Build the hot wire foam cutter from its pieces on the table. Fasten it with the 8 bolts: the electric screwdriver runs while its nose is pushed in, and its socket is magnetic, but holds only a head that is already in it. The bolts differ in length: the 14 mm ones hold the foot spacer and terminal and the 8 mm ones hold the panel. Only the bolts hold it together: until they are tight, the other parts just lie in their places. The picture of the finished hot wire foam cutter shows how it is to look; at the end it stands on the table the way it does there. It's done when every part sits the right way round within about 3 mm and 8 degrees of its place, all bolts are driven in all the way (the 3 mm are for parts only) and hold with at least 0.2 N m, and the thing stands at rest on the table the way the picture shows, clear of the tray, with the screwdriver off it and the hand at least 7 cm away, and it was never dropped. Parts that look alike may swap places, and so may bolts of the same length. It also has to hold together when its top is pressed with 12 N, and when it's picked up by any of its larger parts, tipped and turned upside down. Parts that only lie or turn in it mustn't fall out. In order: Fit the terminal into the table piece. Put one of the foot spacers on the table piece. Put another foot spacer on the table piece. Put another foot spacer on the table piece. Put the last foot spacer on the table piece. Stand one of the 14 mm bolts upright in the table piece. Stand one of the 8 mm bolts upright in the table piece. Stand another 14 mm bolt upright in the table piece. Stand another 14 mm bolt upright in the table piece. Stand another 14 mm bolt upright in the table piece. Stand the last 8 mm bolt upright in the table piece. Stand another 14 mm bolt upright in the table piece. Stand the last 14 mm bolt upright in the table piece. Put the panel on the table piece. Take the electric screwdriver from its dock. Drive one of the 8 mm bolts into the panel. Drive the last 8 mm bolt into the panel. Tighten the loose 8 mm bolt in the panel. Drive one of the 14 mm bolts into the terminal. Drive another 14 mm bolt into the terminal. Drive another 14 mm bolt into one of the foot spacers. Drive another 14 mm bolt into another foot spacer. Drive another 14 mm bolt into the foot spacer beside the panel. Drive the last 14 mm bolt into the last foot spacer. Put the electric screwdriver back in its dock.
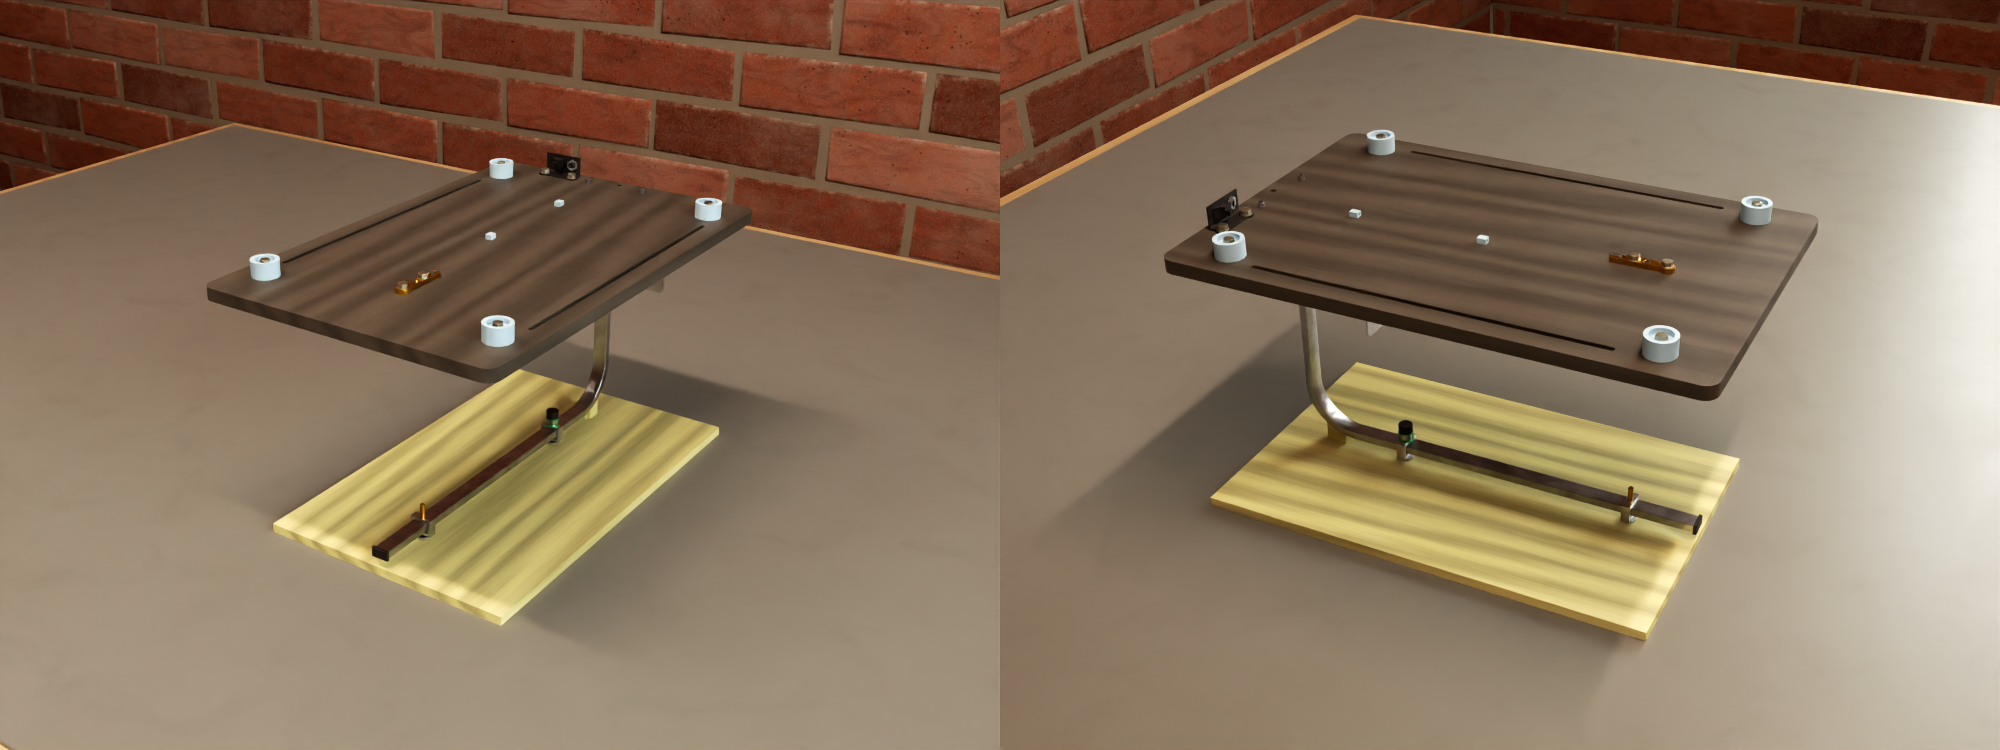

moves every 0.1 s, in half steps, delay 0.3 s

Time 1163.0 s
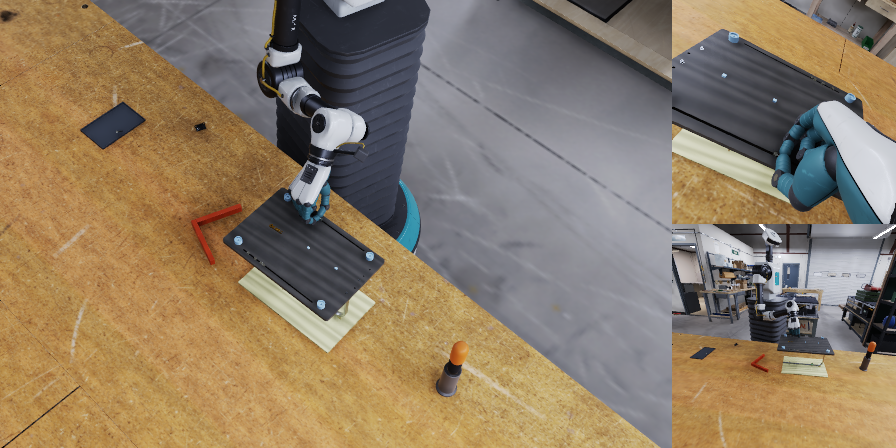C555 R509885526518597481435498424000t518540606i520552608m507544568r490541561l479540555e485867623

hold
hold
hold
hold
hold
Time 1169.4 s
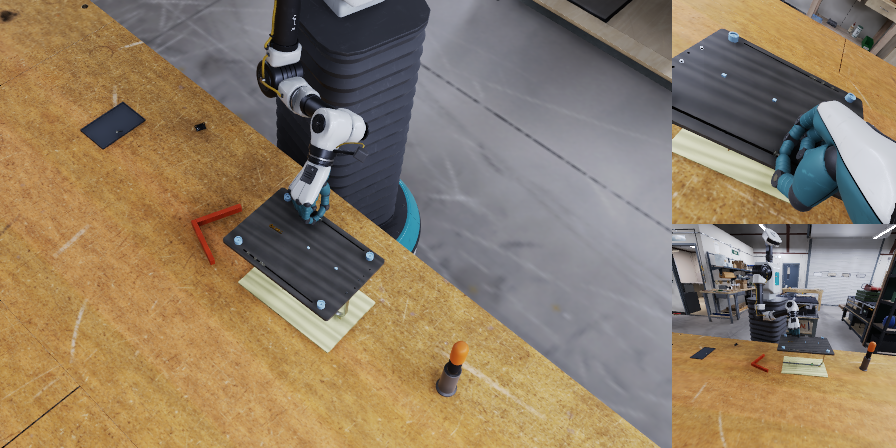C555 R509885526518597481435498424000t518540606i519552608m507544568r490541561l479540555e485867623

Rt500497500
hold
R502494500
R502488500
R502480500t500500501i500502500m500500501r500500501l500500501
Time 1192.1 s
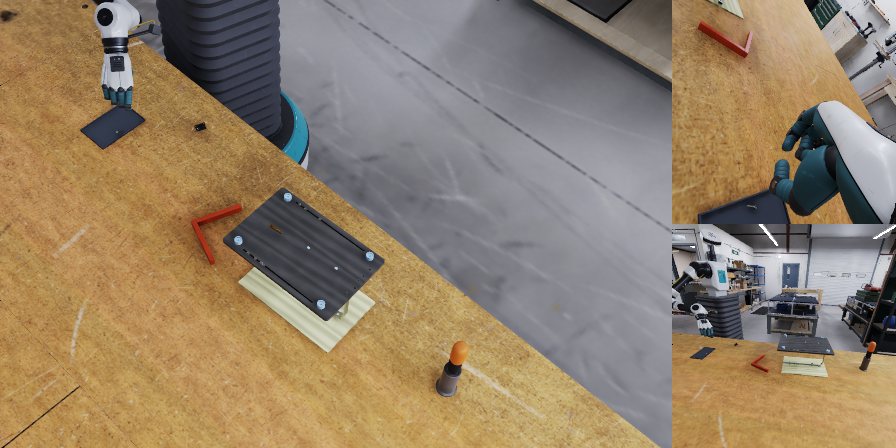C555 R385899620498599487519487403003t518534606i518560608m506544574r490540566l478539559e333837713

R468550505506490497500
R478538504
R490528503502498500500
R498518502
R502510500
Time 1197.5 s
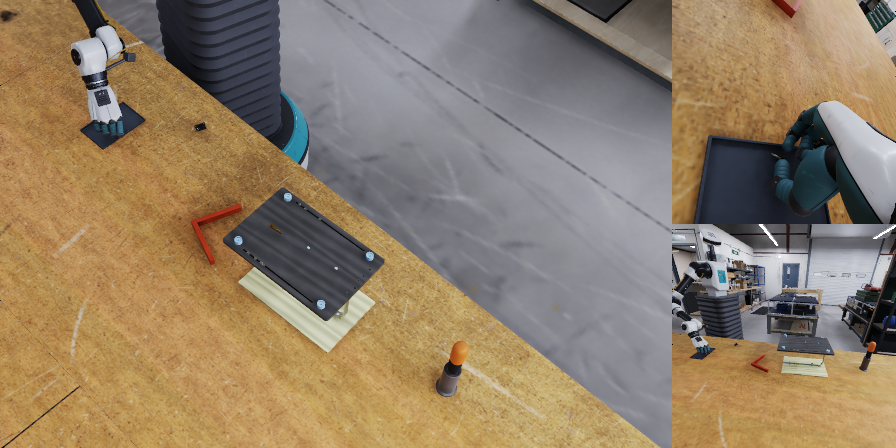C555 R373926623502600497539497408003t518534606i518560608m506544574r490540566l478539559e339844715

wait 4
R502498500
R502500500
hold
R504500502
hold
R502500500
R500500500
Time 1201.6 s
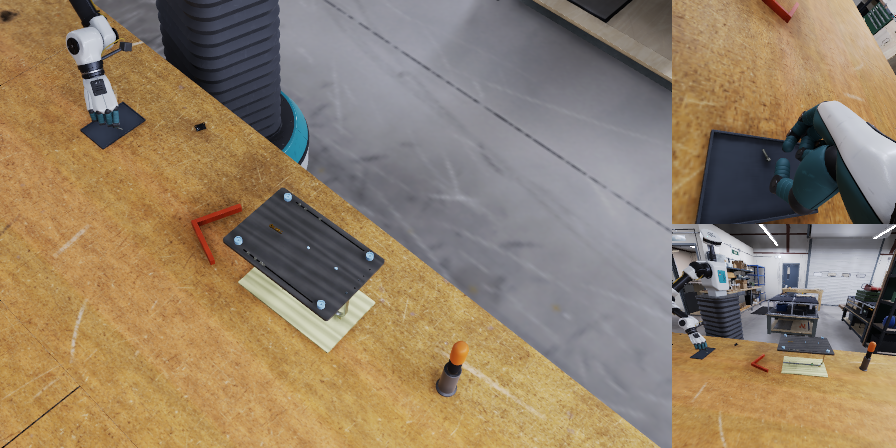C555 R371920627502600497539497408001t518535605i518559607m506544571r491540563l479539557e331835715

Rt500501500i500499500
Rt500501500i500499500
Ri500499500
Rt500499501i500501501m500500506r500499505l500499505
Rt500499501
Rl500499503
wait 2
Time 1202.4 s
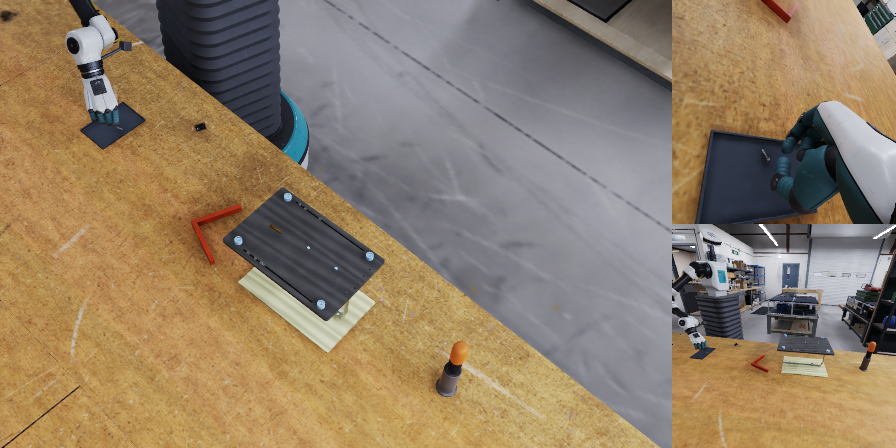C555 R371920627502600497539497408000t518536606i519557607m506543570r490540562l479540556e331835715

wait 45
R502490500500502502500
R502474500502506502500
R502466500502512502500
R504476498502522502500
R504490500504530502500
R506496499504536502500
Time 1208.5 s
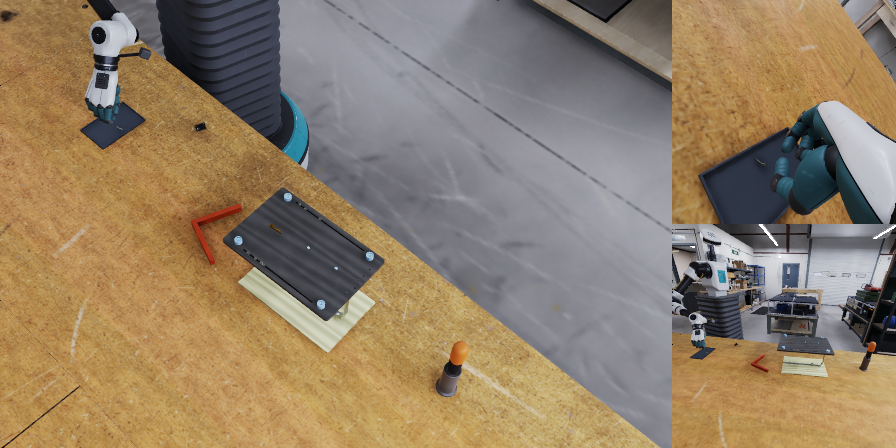C555 R372916627500600499481499402000t518536606i519558608m506543574r490540566l478539559e339845720

R502514500500502500500
R502506500
hold
hold
hold
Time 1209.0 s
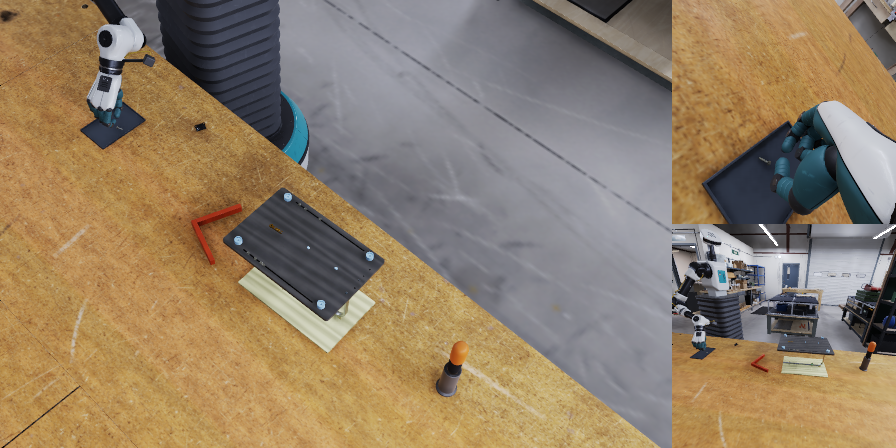C555 R372920627500600498472498404000t518536606i519558608m506543574r490540566l478539559e345850722

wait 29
R502498500
R504506500
R506514499
R508522497498500500500
R510524497
R510522497
R506516497
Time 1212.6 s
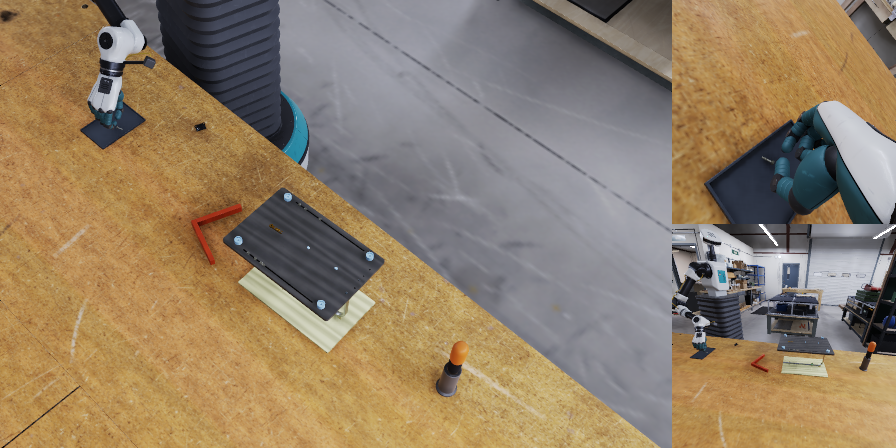C555 R372922627500600498472498404000t518536606i519558608m506543574r490540566l478539559e347852722

R504510500
R502506500
R502502500
hold
R502498500
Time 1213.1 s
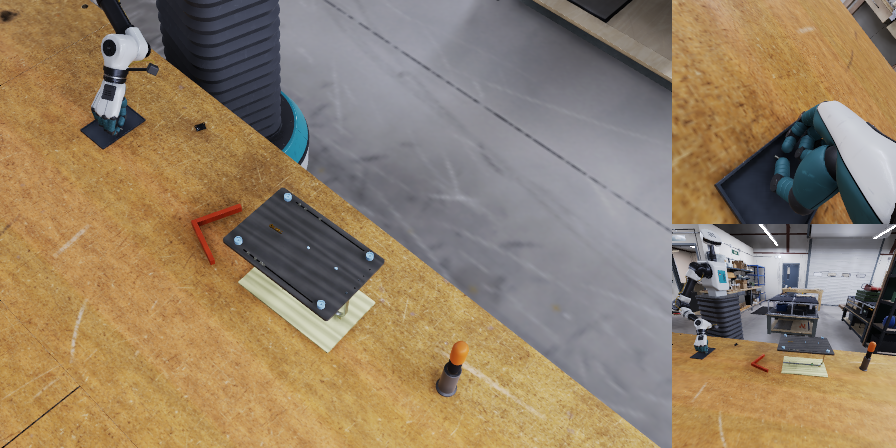C555 R374927626500600497472497404000t518536606i519558608m506543574r490540566l478539559e351855723

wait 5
R502500500
hold
hold
R502500500
hold
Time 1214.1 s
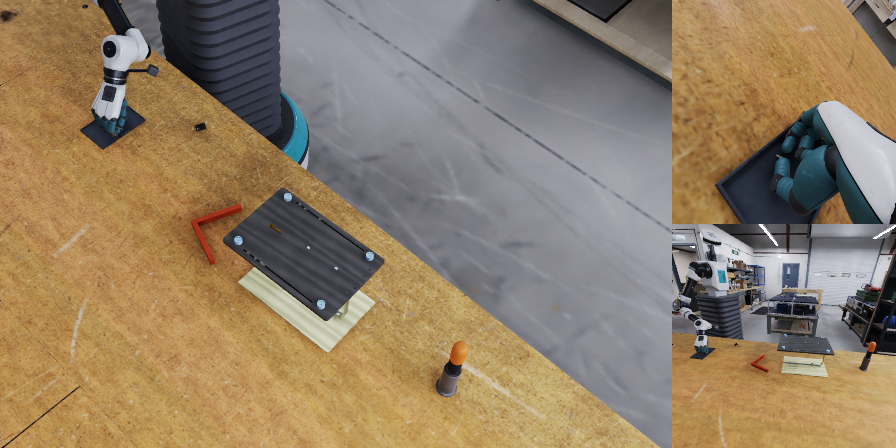C555 R374928626500600497472497404000t518536606i519558608m506543574r490540566l478539559e352855723

hold
R502498500
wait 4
Rt499500500i499500500
Rt499504500i500495500
Rt500504500
R502498502i501495500
Rt500503500i500496500
Rt500503500i500497500
R502498500t500499500i500499500
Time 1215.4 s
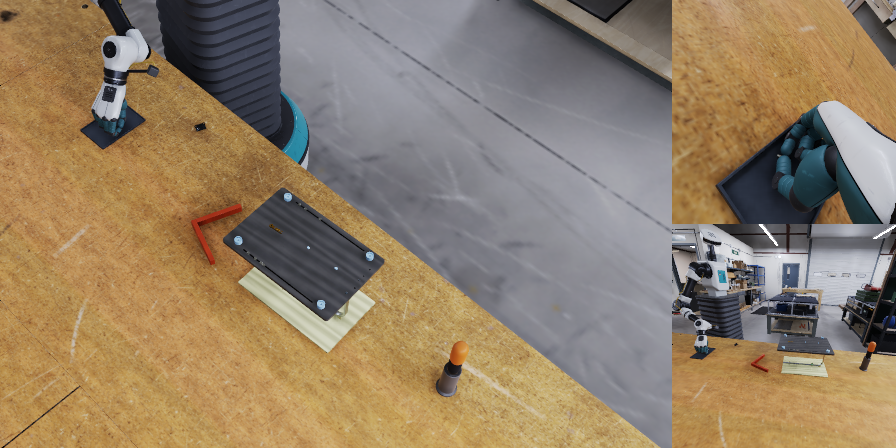C555 R374928626500600497472497404000t517539606i519554608m506543574r490540566l478539559e352856723

Rt501501498i501498498m500500498r500501498l501500499
Rm500500497r500500497l501500497
Rt500502499i500497499m500500497r500500497
Rm500500497r500500497
Rm500500497r500501498l500501498
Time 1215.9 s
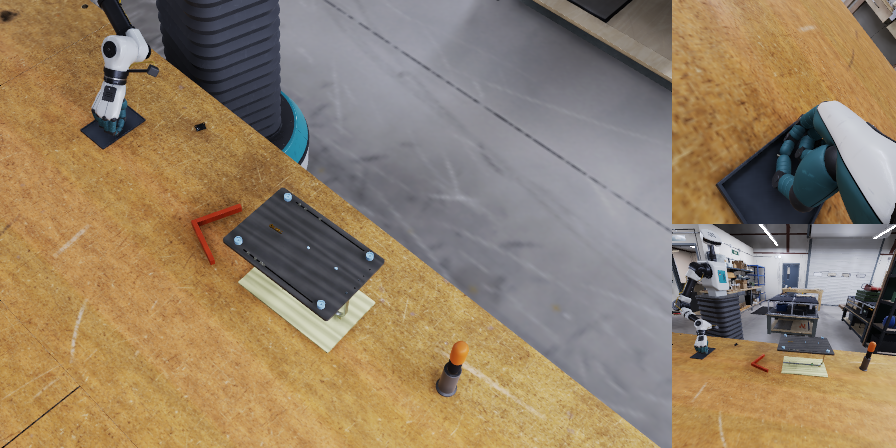C555 R374928626500600497472497404000t518539606i519553608m506544573r490540565l479539559e352856723

hold
Rr500501499
hold
hold
hold
hold
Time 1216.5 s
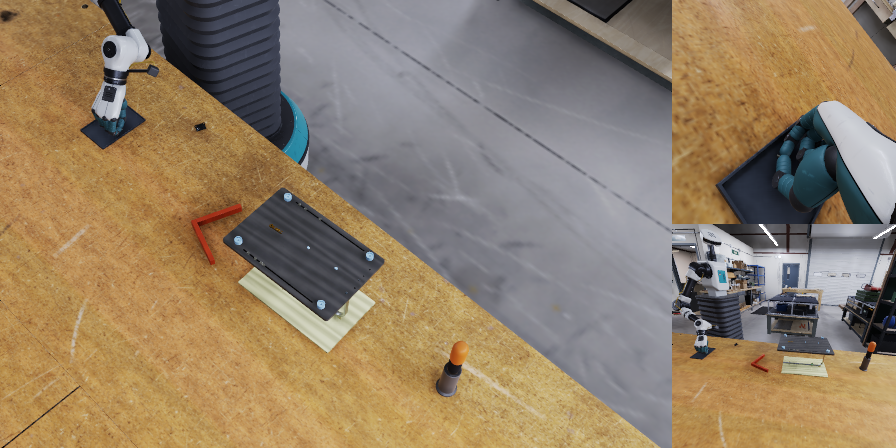C555 R374928626500600497472497404000t517539606i519552608m507544569r490541561l479540555e352856723

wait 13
R502492500502500502500
R502476498504498504500
R504460496511494507500
R507450493519488510500
R509450493525482511500
R509450493529478509500i501498498
R507452493529476509500
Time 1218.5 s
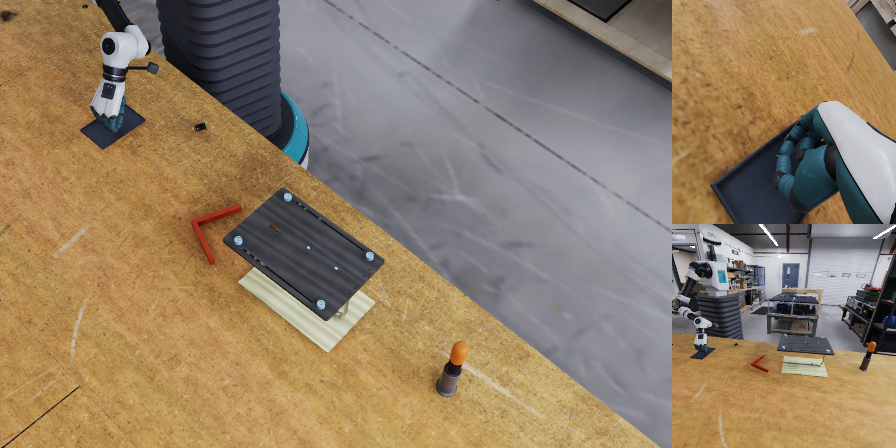C555 R374923626497600502474501403000t517539606i519552608m507544568r490541561l479540555e350854721

R507452493529474507500
R506456495529474505500
R508456495528472501500
R508456495526472499500
R505456493524470497500
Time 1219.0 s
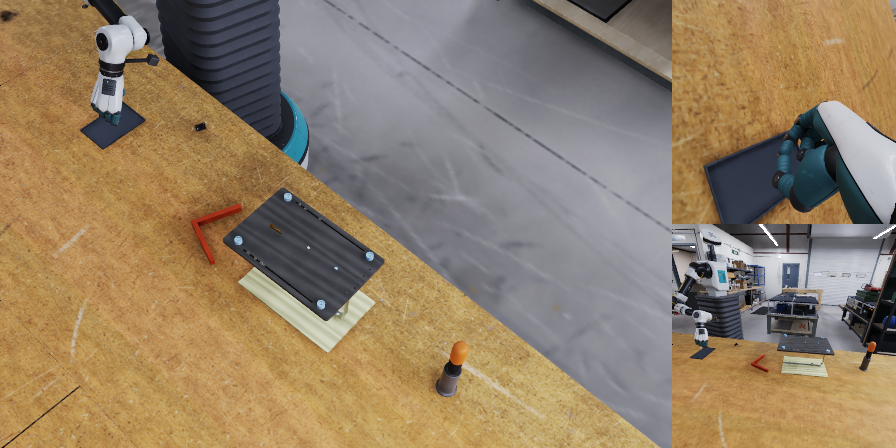C555 R375912625487596524493523403000t517539606i520552608m506544568r490541561l479540555e346849710

R506458495524470495500
R506460495521468494500
R506462497521468494500
R504462498519468492500
R506462497519468490500
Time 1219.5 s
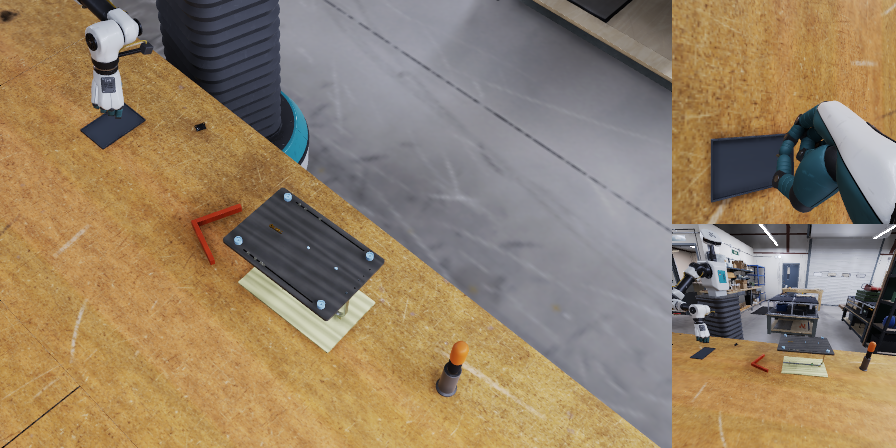C555 R376901625480590540518543412000t517539606i520552608m506544568r490541561l479540555e342840698

R506464497517468488500
R506466499515468488500
R504466500515468486500
R504466500513468487500
R504464498512466485500
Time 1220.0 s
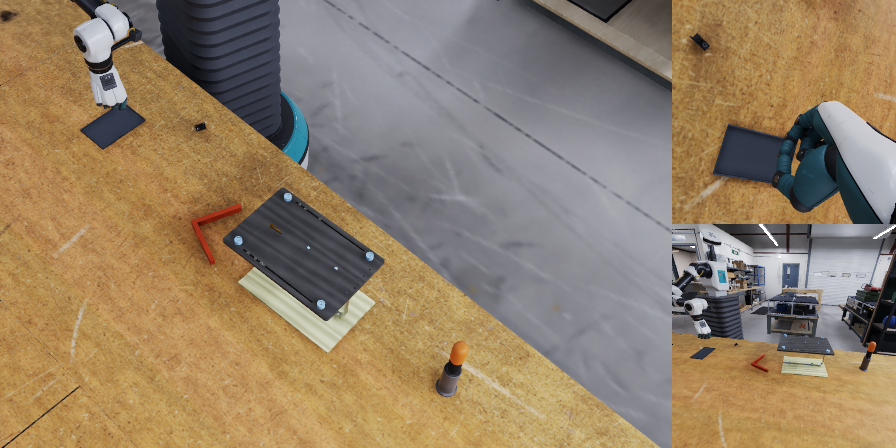C555 R376893624474584547545553429000t517539606i520552608m506544568r490541561l479540555e340833690

R504464498510466485500
R504466498510468483500t501502499
R504466500508468483500
R504468502508468481500
R502468502506466481500
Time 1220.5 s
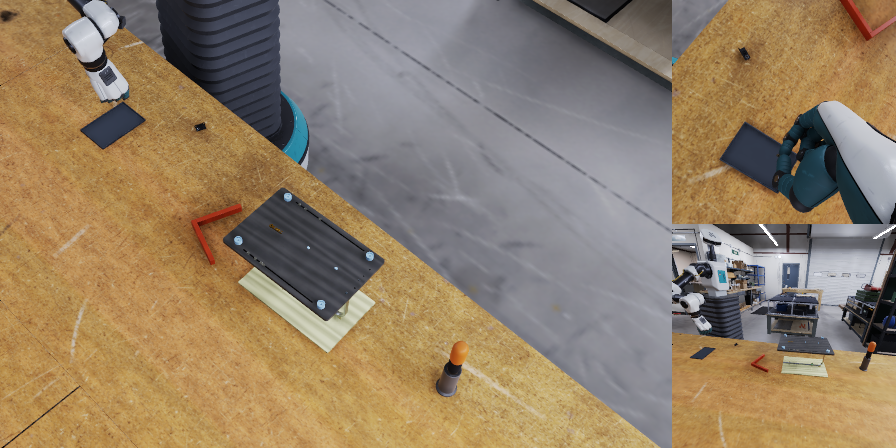C555 R377885624471583547570552451000t517539606i520552608m506544568r490541561l479540555e340827684

R502470502506468481500
R502468502504468481500
R504470500504468479500
R502470500502468480500
R504470502502468478500
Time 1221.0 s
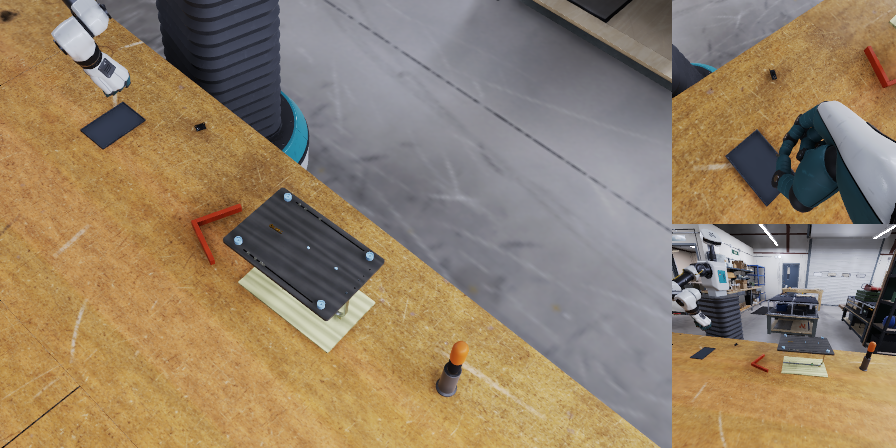C555 R377878623471585544588542477000t518539606i520552608m506544568r490541561l479540555e340824680

R502468502502468478500
R502470502502470478500
R502470504500470478500
R502470504497470476500
R502472502498472478500t500502500
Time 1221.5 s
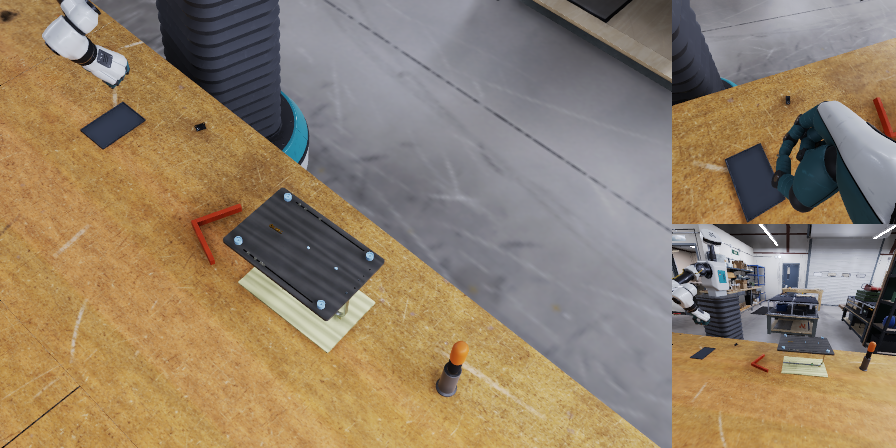C555 R378871623476590537597524504000t518539606i520552608m506544568r490541561l479540555e342822677

R500476502498476482500
R500480504498480484500
R500484504499486488500
R500488502499490492500i500497498
R502492502500494496500
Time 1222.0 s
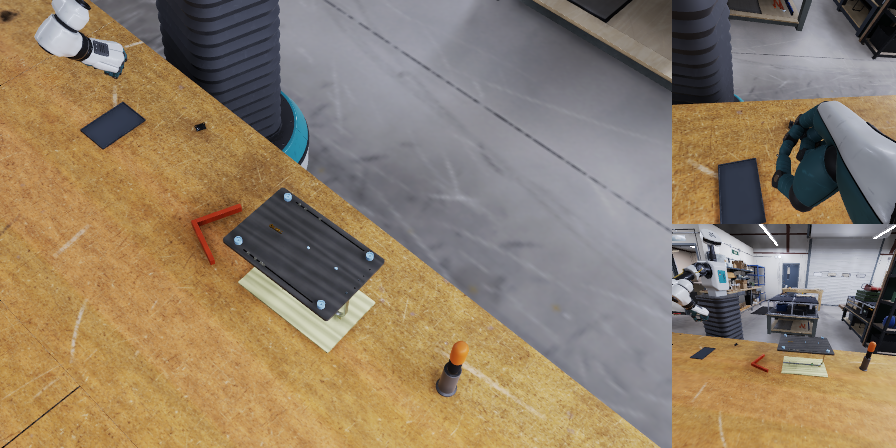C555 R378865622485594531596507527000t518540606i520552608m506544568r490541561l479540555e342820675

hold
hold
hold
hold
hold
B502500500
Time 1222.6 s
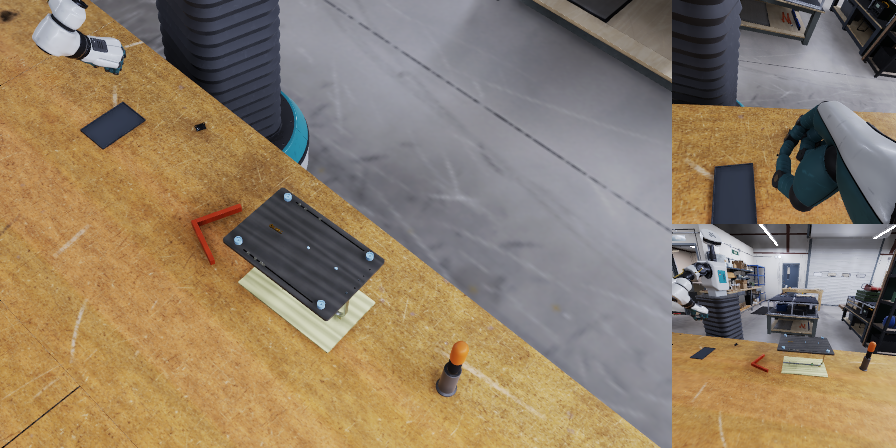C555 R378863622488595529595502533000t518540606i519552608m506544568r490541561l479540555e343819674

B505501500
B509503500
B513504500
B517504500
B521505500
B525507500
B529508500
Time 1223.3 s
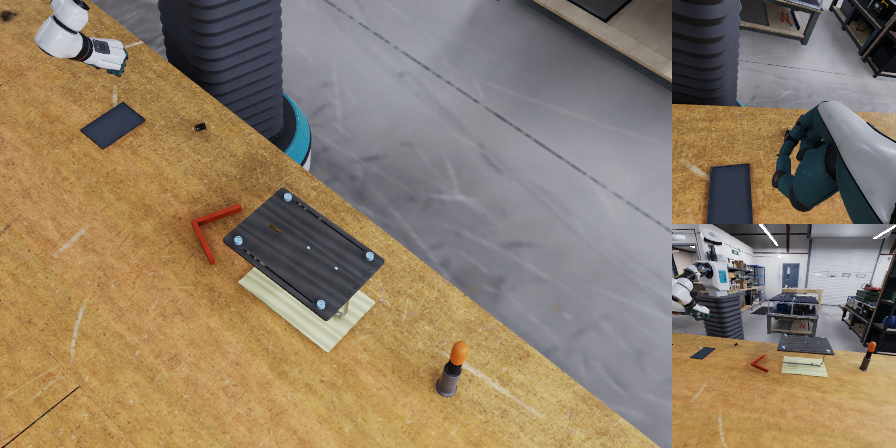C555 R381863620488595529595502533000t518540606i519552608m506544568r490541561l479540555e345819671

B531508500
B535509500
B538510500
B541510500
B543511500
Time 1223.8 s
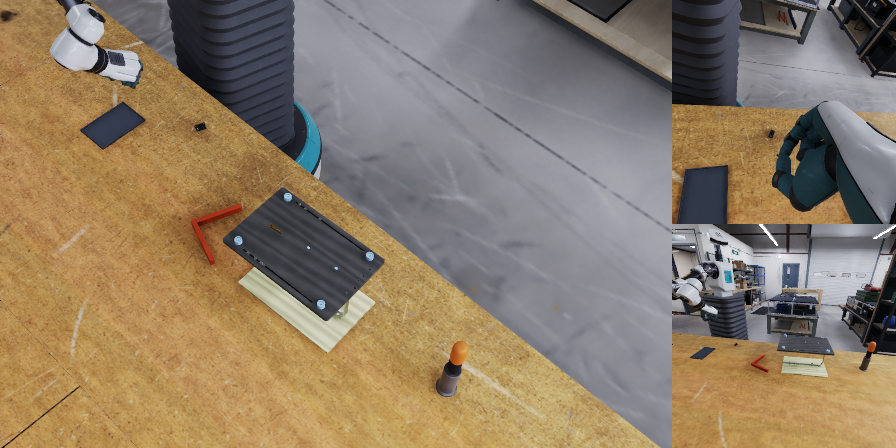C555 R392863610488595529595502533000t518540606i519552608m506544568r490541561l479540555e356819662

B546512500
B548512500
B550513500
B551513499
B552514499
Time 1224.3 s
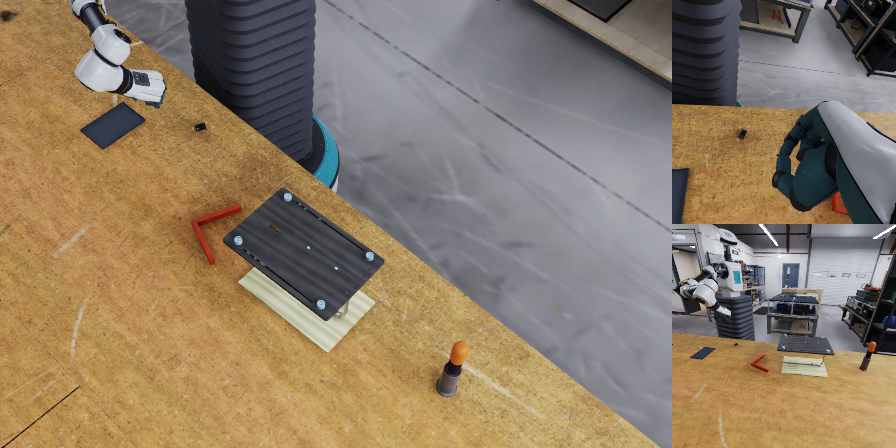C555 R408863595488595529595502532000t518540606i519552608m506544568r490541561l479540555e373819646

B553514500
B553514500
B554514500
B554514500
B555514500
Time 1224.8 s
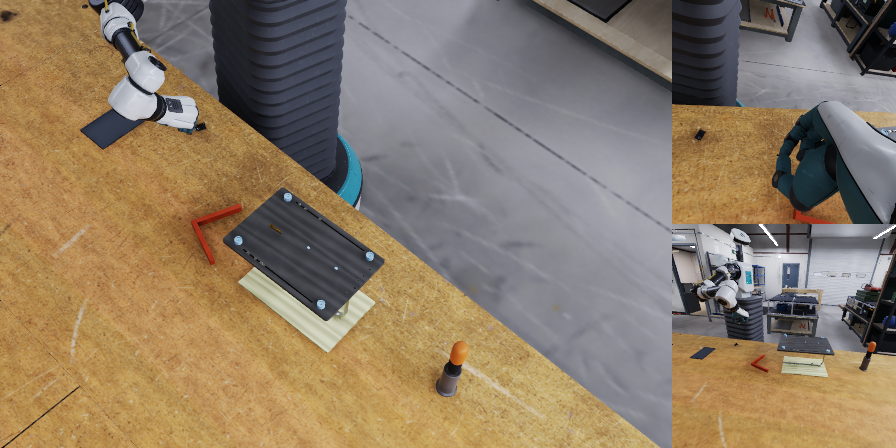C555 R429863575488595529595502532000t518540606i519552608m506544568r490541561l479540555e393819626

B552513500
B552513500
B552513500
B550513500
B548513500
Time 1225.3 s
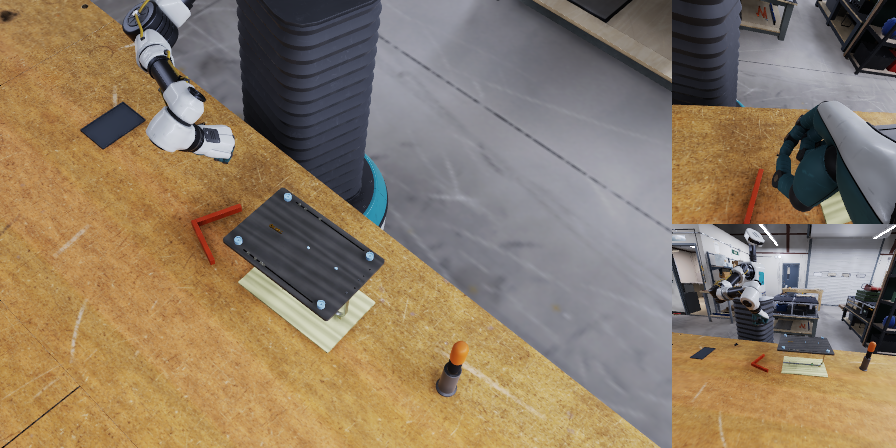C555 R451863554488595529595502532000t518540606i519552608m506544568r490541561l479540555e415819606

B546512500
B544511500
B541511500
B539510499
B535509499
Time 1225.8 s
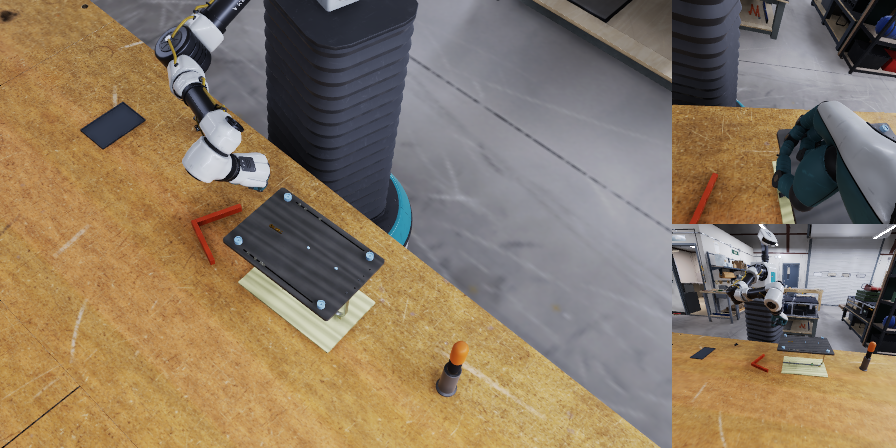C555 R471863536488595529595502532000t518540606i519552608m506544568r490541561l479540555e435819587

B532508500
B529508500
B526507500
B522506500
B518504500
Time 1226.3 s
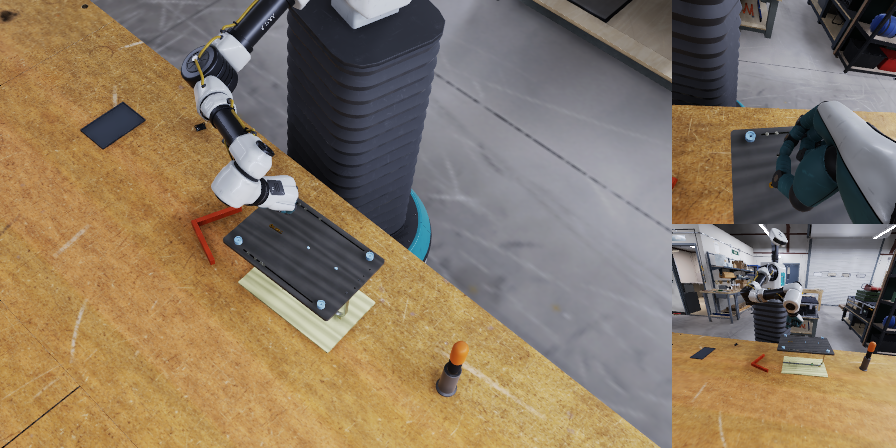C555 R486863521488595529595502532000t518540606i519552608m506544568r490541561l479540555e450819573

B514503500
B510503500
B506502500
hold
hold
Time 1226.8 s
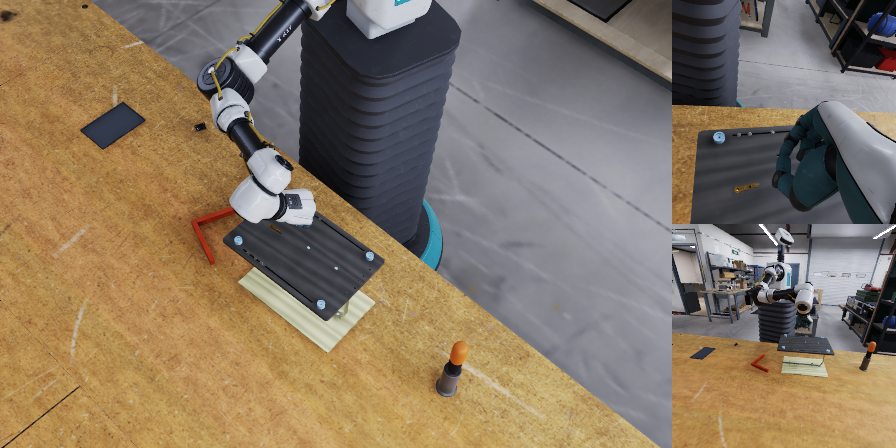C555 R495863513488595529595502532000t518540606i519552608m506544568r490541561l479540555e459819565

hold
hold
hold
hold
hold
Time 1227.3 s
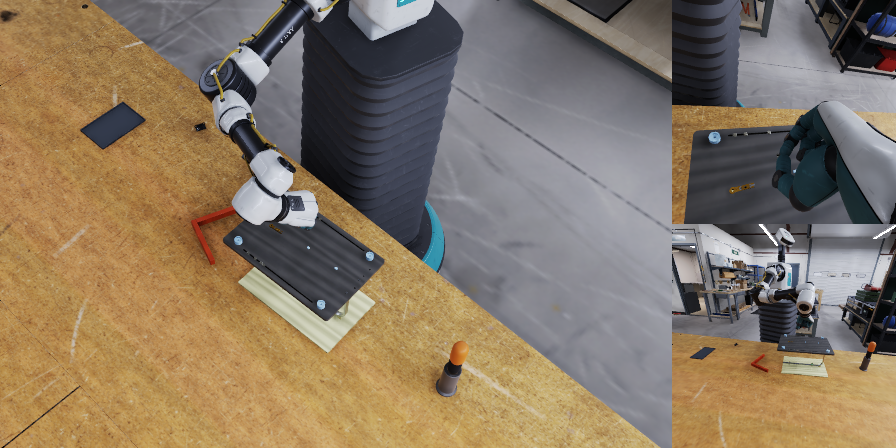C555 R495863513488595529595502532000t518540606i519552608m506544568r490541561l479540555e460819564

hold
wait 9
Rt500502499
hold
hold
hold
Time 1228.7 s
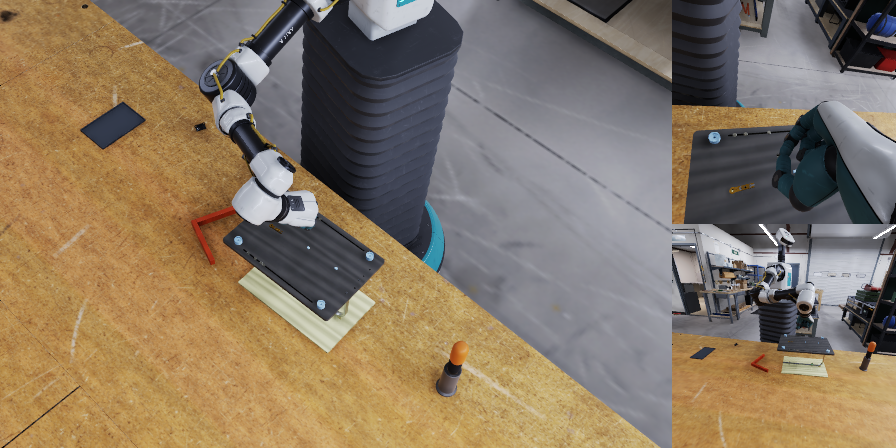C555 R495863513488595529595502532000t518540606i519552608m506544568r490541561l479540555e460819564

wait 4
R502498504500498500500
R509506511496490496500
R518516520489482493500
R525524530487474491500
R528528533487470489500
R530532535485468488500
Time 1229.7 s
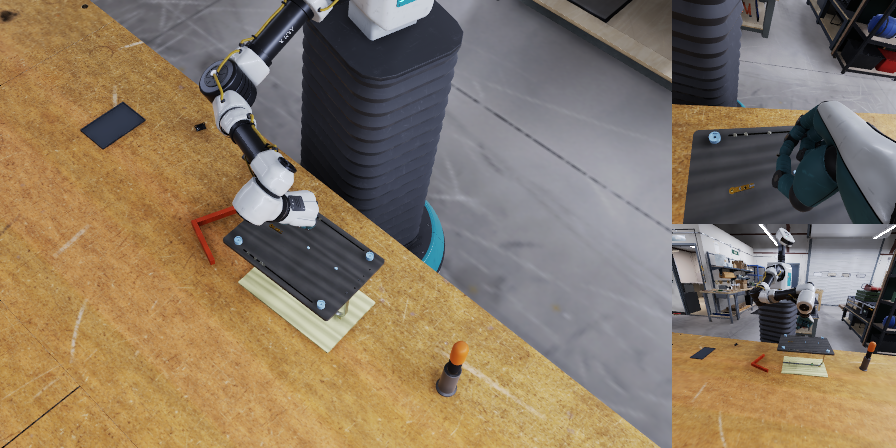C555 R496864513488595528594502535000t518540606i519552608m506544568r490541561l479540555e460819564

R528532533485468488500
R525532532487468487500
R525532532488468485500
R525530528488472485500
R521524524491476487500
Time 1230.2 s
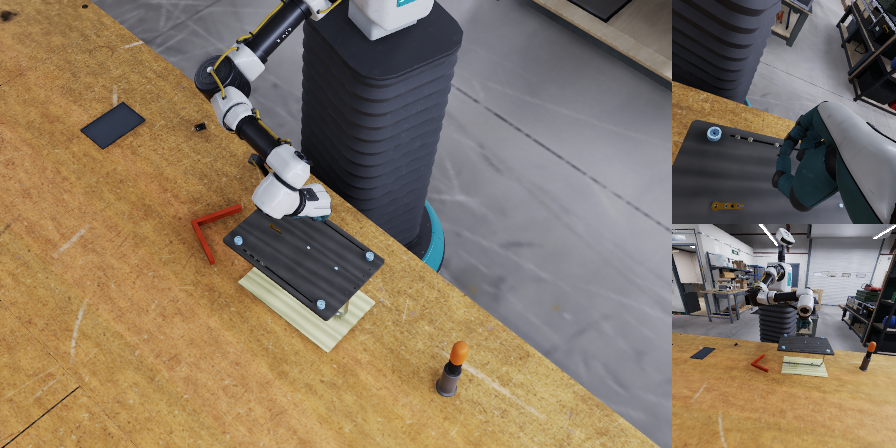C555 R503872520492599513582500557000t518540606i519552608m506544568r490541561l479540555e457821569

R516520518493482491500
R512516515495488494500
R507514509498494496500
R505514506498496498500
hold
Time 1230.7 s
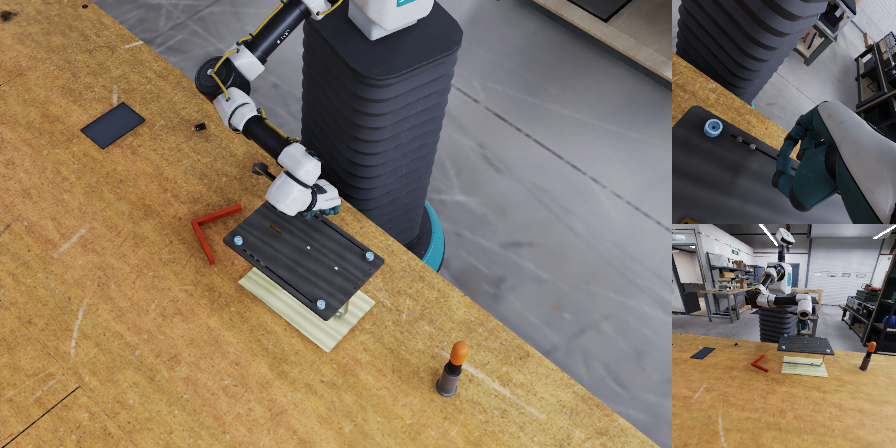C555 R508880526501600503567497574000t518540606i519552608m506544568r490541561l479540555e456825572

R502502502
hold
hold
hold
hold
hold
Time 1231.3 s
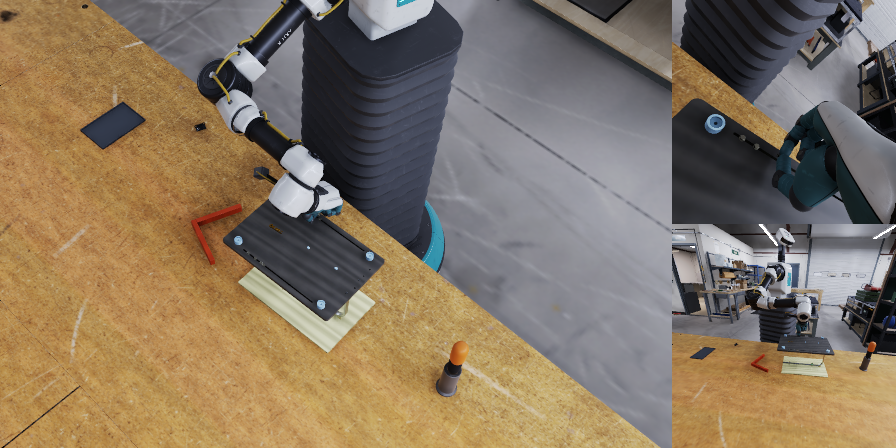C555 R509883527502600501564497577000t518540606i519552608m506544568r490541561l479540555e457827573

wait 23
Rt499502499
hold
hold
hold
hold
hold
hold
hold
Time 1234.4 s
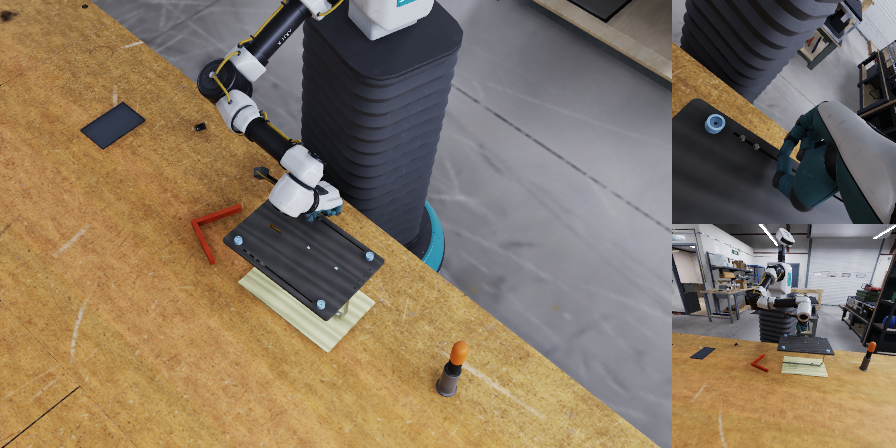C555 R509883527502600501564497577000t517540606i519552608m506544568r490541561l479540555e457827573

R500496502
R498496502t500502499
R496496502
R496498504
R496500504
R498504504
R500506502
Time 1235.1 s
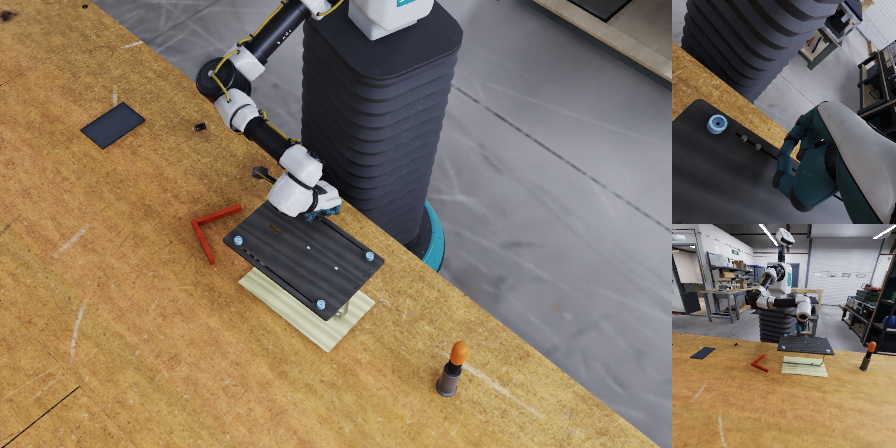C555 R508883527502600501564497577000t517540606i519552608m506544568r490541561l479540555e457826573

R502506502
hold
hold
hold
hold
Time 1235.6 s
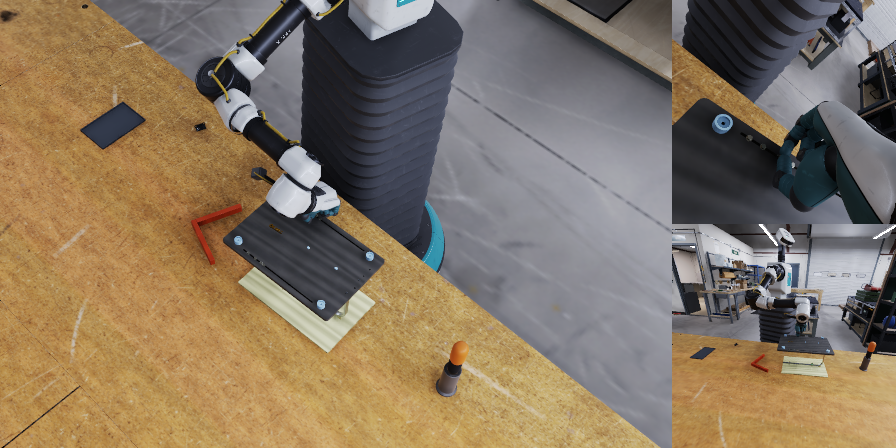C555 R508884527502600501564497577000t517540606i519552608m506544568r490541561l479540555e456826574

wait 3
R502498502t501502499
hold
R502500502
R502500502
R502500500
R502500500
hold
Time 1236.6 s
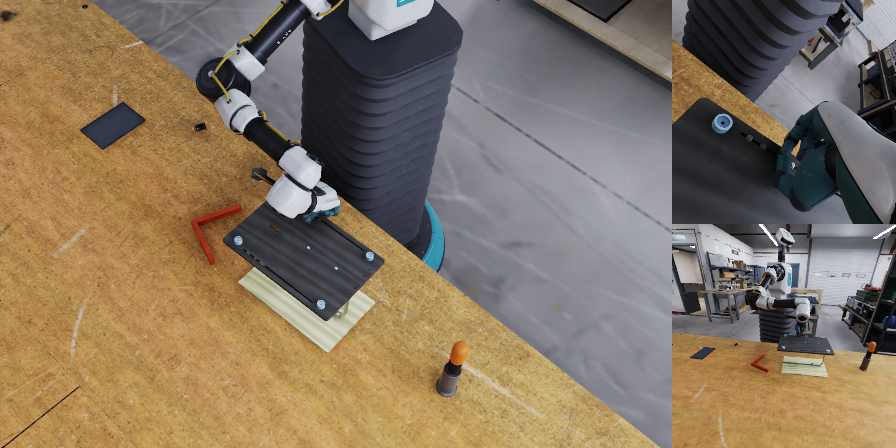C555 R508885528502600501564497577000t517540606i519552608m506544568r490541561l479540555e456827574

R502500502
hold
R502496502
Rt500502499
hold
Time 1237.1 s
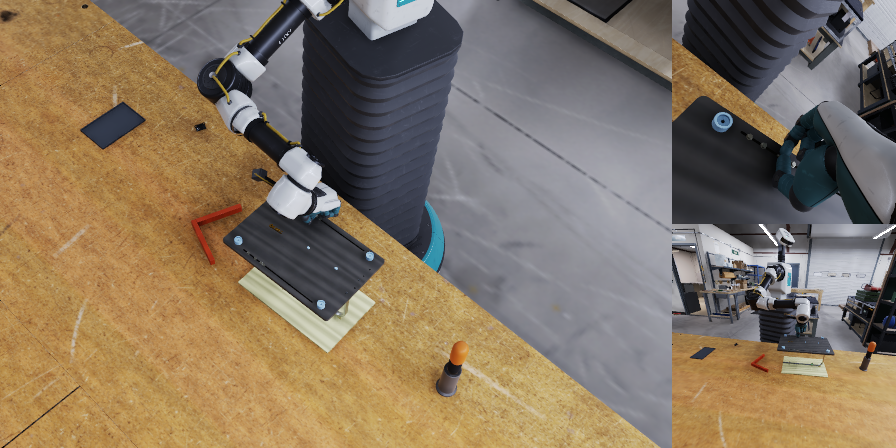C555 R508885527502600501564497577000t518540606i519552608m506544568r490541561l479540555e457828574

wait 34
R502498500
hold
hold
hold
hold
